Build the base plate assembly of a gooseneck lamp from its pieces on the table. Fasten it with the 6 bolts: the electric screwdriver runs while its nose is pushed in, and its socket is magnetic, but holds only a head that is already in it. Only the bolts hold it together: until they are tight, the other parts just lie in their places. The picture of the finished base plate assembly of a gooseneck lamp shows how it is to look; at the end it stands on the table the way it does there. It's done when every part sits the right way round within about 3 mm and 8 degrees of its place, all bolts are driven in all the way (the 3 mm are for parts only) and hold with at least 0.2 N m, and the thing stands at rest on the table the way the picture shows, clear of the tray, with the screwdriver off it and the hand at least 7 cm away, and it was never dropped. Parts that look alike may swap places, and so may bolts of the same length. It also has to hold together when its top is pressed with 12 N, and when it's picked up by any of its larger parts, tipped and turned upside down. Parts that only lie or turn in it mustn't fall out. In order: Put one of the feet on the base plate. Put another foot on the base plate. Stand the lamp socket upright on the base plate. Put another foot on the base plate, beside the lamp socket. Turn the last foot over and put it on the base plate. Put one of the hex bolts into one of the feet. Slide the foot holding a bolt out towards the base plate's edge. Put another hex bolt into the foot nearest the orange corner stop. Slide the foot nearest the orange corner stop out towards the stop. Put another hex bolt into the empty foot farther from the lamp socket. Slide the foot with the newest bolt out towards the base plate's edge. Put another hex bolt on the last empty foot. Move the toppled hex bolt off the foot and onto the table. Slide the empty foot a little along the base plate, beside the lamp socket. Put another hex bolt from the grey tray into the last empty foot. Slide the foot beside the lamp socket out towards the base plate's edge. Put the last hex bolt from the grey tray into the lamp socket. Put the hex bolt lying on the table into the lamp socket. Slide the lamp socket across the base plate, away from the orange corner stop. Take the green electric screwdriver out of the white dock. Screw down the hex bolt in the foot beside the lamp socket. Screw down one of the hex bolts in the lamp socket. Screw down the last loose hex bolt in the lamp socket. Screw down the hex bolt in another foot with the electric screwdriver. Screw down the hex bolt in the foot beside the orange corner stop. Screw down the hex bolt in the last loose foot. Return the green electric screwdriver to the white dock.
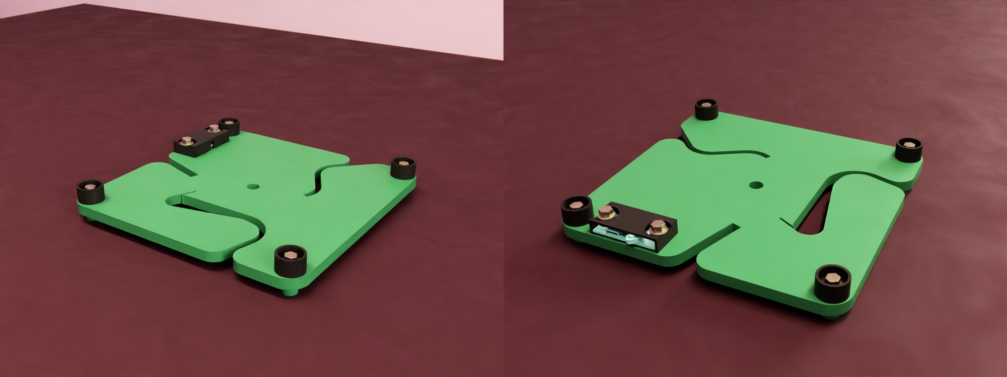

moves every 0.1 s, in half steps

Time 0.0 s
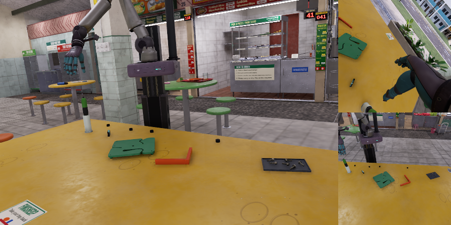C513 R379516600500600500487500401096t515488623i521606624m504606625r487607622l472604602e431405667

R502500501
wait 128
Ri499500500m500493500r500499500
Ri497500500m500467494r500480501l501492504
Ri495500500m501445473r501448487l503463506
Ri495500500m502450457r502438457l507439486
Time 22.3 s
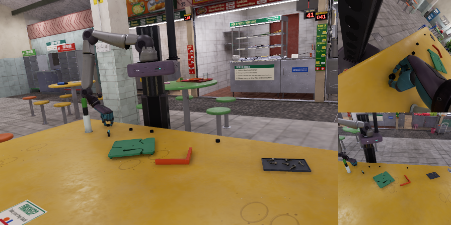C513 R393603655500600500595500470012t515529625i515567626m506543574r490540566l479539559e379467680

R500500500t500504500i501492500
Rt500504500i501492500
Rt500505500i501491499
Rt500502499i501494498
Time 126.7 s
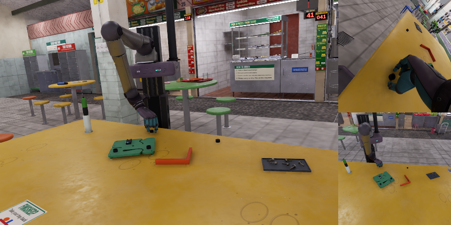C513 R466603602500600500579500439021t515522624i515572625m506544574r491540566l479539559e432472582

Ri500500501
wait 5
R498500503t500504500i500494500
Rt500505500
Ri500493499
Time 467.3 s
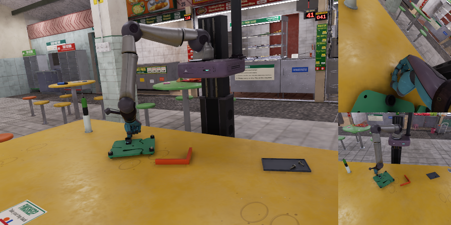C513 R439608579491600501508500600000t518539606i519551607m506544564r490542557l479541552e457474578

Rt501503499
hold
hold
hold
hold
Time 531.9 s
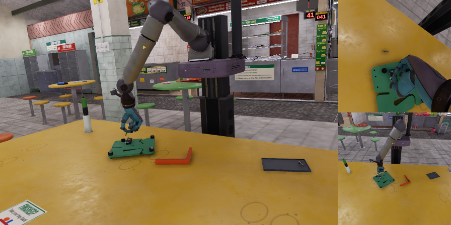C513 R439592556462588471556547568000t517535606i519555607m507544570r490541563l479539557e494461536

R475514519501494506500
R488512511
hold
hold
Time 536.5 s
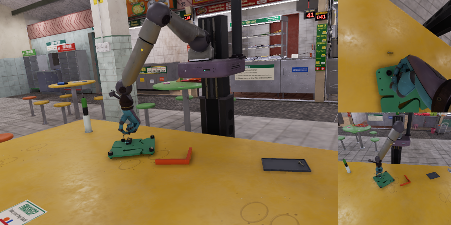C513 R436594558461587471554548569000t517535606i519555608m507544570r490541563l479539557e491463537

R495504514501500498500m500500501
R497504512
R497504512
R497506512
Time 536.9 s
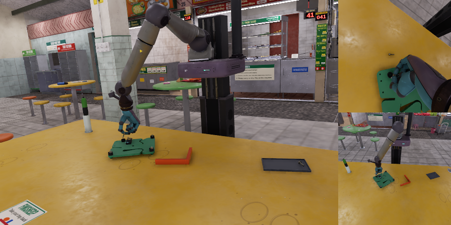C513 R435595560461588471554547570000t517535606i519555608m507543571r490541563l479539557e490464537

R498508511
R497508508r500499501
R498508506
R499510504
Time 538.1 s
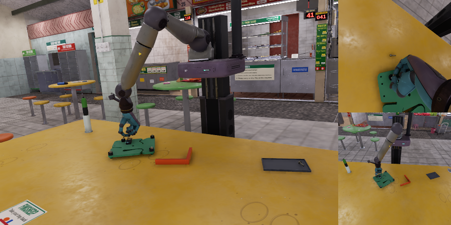C513 R435598561461588471554547570000t517535606i519555608m507543571r490540564l479539558e488467538

hold
R502502501
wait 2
R502500504
R501500503504500498500
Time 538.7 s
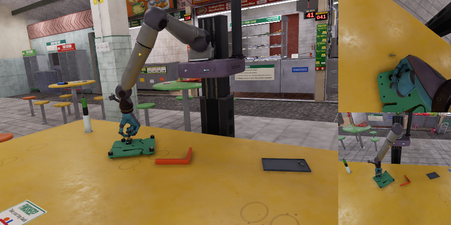C513 R435599561461588471554547570000t517535606i519555608m507543571r490540564l479539558e488467538

R501500503507500493500
R500498500511500491500
R500498500511500491500
R500498500513500492500
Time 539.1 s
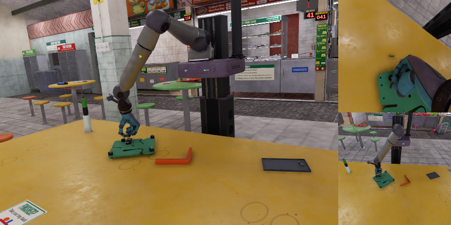C513 R435599561466591476556540572000t518535606i519555608m507543571r490540564l479539558e489470536

R500496500513500492500
R499496502511500491500
R499496502510500492500
R497496501510500492500
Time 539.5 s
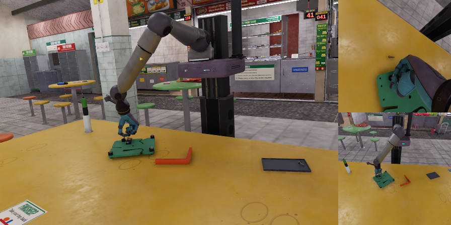C513 R435599562470594482558533574000t518535606i519555608m507544571r490540564l479539558e491473534

R498498499510500492500i500499500
R499498497510500492500
R500498500510500492500i500501500
R500498500510500492500
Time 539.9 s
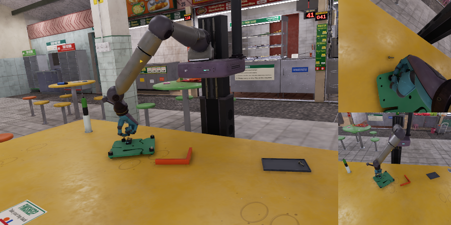C513 R435598561474596488559526576000t518535605i519555608m507544571r490540564l479539558e492477532

R500498500510500492500
R500498500510500492500i500498500
R498498499509500494500i500500499
R498500499509500494500i500498500e508530491
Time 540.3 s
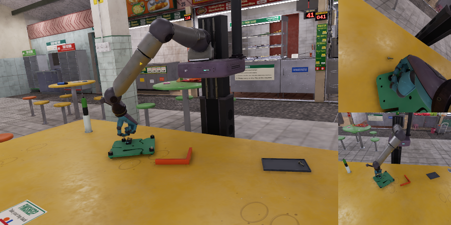C513 R435598561478597493560519577000t518535605i519555607m507544571r490540564l479539558e492479532

R499502497509500494500
R498500496510500492500
R498498496509500494500
R498500499507500493500t500501500
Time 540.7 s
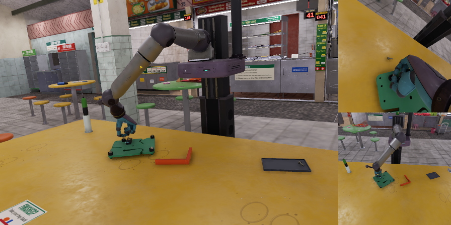C513 R435599561482598498561513578000t518535606i519554608m507544571r490540564l479539558e493484531

R500500500507500493500m500500501
R500500500507500493500i500502499
R498500499509500494500i500499499
R498500499509500494500i500499500e504528498
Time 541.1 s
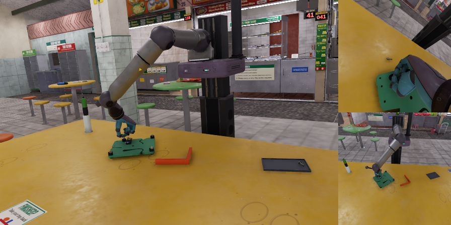C513 R435599561486599503561507579000t518536606i519554608m507544572r490540564l479539558e493487531

R498498499509500494500
R500498500t500501500
hold
hold
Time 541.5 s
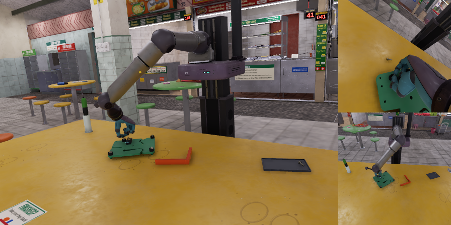C513 R435599560488599506561503579000t518536606i519554608m507544572r490540564l479539558e493490531

hold
Ri500502499
Ri500499499
Rr500500501
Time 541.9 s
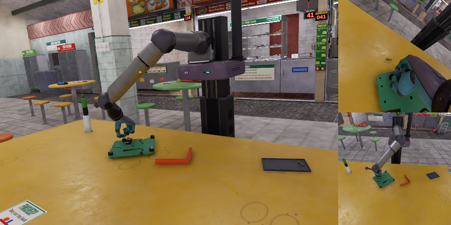C513 R435599561488599506561503579000t518536606i519554608m507544572r490540564l479539558e493490531

hold
hold
hold
Ri500499500
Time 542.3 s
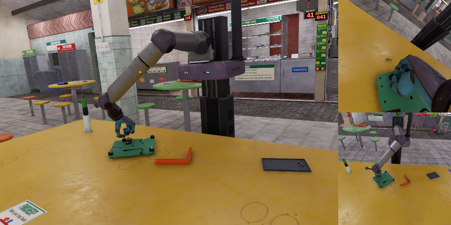C513 R435599561488599506561503579000t518536606i519554608m507544572r490540565l479539558e493490531

hold
hold
R499500502505500496500
R498500499509500494500m500500501e500530500
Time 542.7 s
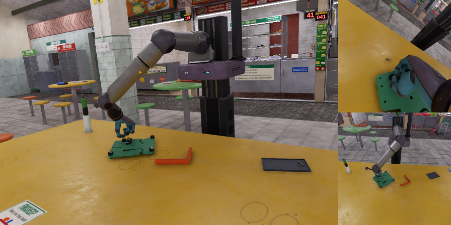C513 R435599560489599507561501579000t518536606i519554608m507544572r490540565l479539558e493490531

R498502499511500491500l500500501
R498502499510500492500e503540499
R500500500506500494500m500500499l501500500
Rt500499500i500502500l500500499
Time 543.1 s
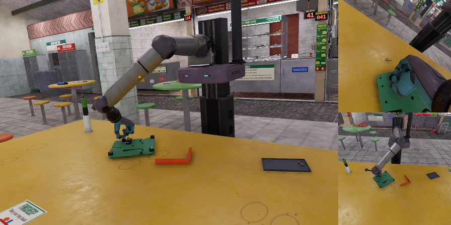C513 R434599560493599512561495579000t518536606i519553608m507544572r490540565l479539559e493496531

Rt500496500i500504500
Rt500494501i499506500
Rt499489501i498515500m500500501l500500501
Ri498512500m500500502r500500501
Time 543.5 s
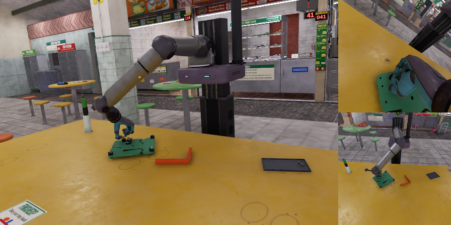C513 R434599560493599512561494579012t517527607i517565608m507544573r490540565l479539558e493496530

hold
Rl500500501
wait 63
R499500502498500499500
R499504502495500497500
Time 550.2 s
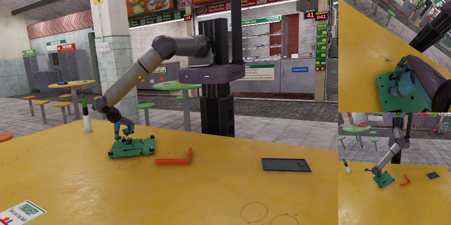C513 R434599560493599512561495579017t517524607i517569608m507544574r490540566l479539559e493496531

R499506502492500494500e492508504
R502508501487500494500
R503510502484500492500e491508506
R503512502484500492500
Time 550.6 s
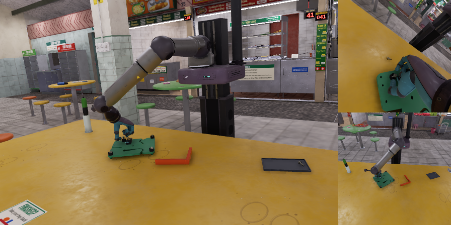C513 R435601560496600507561497579017t517524607i517569608m507544574r490540566l479539559e492496531

R501514503486500493500
R499514504
R501514506495500497500
hold
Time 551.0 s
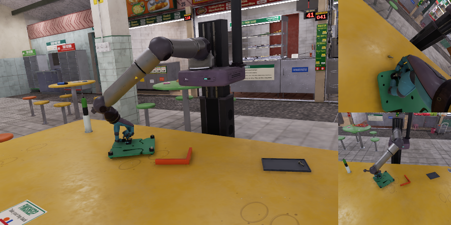C513 R435603560500600501561500579017t517524607i517569608m507544574r490540566l479539559e490497533

R502506501498500499500
R502502501
Rt501505500i501495500
hold
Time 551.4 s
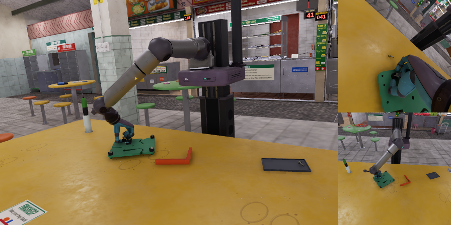C513 R435604560500600500561500579016t517525607i517568608m507544574r490540566l479539559e490498533

Ri501495500
Ri500495500
Rt500502500i500495500
Ri501495500
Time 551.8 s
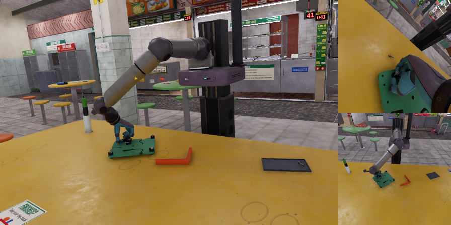C513 R435604560500600500561500579009t518529607i518562608m507544574r490540566l479539559e490498533

Rt500500499i500499499
Rm500500498r500500498l500500499
Rt500502499i500498499l500500498
Rm500500497r500501498
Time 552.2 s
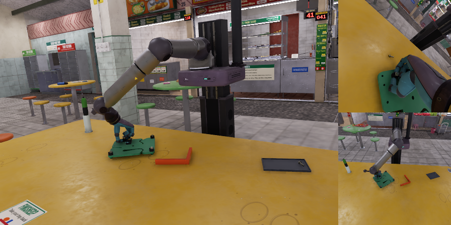C513 R435604560500600500561500579007t517530606i518560608m507544572r490540564l479539559e490498533

Rr500501498l500500498
hold
R496500502
R488498504
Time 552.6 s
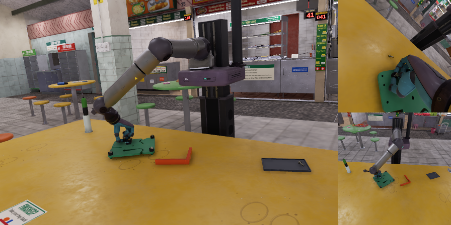C513 R435604560500600500561500579007t518530607i518560608m507544571r490541562l478539557e489498533

R477498506
R463498509
R459498511
R463498509
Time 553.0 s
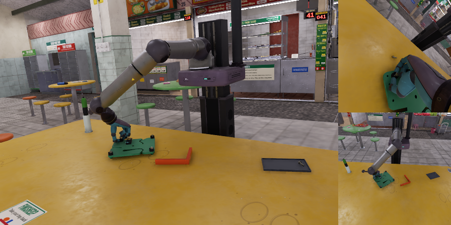C513 R430604561500600500561500579007t518530607i518561608m507544571r490541562l478539557e486500535

R471498507
R481498504i501497499
R488498504
R493500503
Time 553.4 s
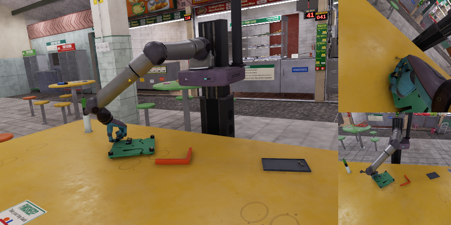C513 R426603562500600500561500579006t518531607i518560609m507544571r490541562l478539557e483501538

Ri500498499
Rt500501500i499500500
Rt500498500i500502500
Rt500495502i500504500
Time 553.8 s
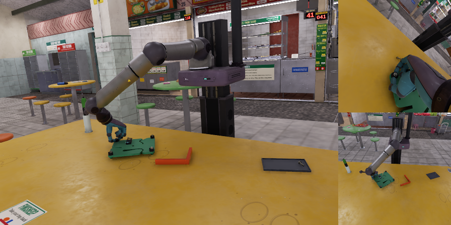C513 R425604562500600500561500579007t518530607i518561609m507544571r490541562l478539557e483501538

Rt499492500i499510500m500500501r500500501
Rt500496499i499508499m500500502r500499502l500500502
Rm500500503r500499503
Rt500500499i500501499l500500502
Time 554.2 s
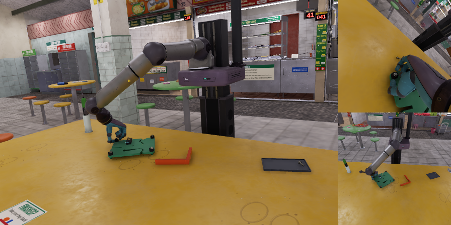C513 R425604562500600500561500579017t517524606i517570608m507543573r491540565l478539558e483501538

R502496501
R502494501
R501492503
hold
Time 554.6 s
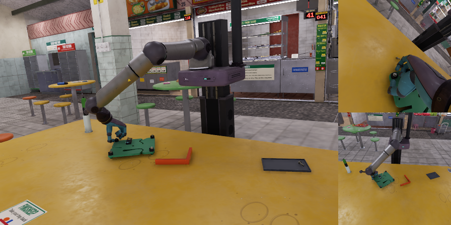C513 R425603562500600500561500579018t517524606i517570607m507544574r491540565l478539559e483501538

hold
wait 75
R502494501
R504478498
R511464495500502500500t500505500i500495500
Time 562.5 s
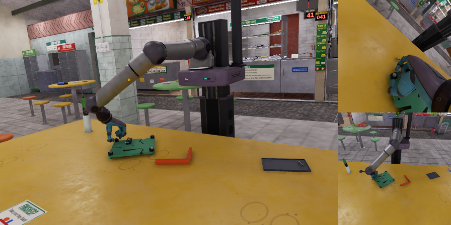C513 R425602562500600500561500579018t517524606i517570607m507544574r491540565l478539559e483500537

R527460485500504500500
R546466475500506500500i500495500
R566480463500508500500i500496500
R584492451498510499500t500501500
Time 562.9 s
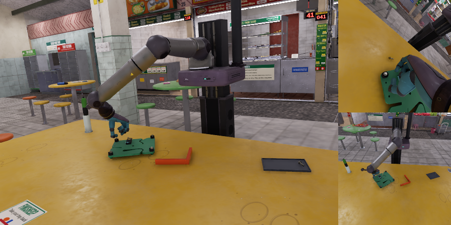C513 R431597558500600500563500577010t517529606i518564608m507544574r491540565l478539559e488494534

R601498443498512499500t500502500i500499500
R613500436498514499500t500500499i500498499
R621498435499516497500t501505498i501494498m500500498r500501498l501500499
R621496435499516497500t501509497i502490496m500500497r500500497l501500497
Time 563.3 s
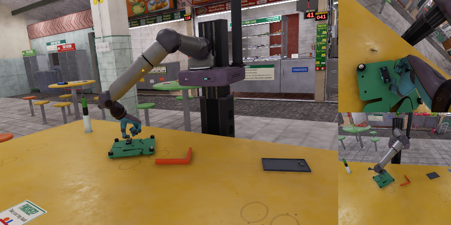C513 R448596549500600499569501573006t517531605i518561607m507544573r490540565l479539559e500489528

R624496434499516497500t500499501i500502501m499500500r499500500l501500500
R626496435498514499500t500497502m499500502r499500502l500500502
R624498434498514499500r500500502l500500502
R623498433498514499500i499502501r500500501l500500501
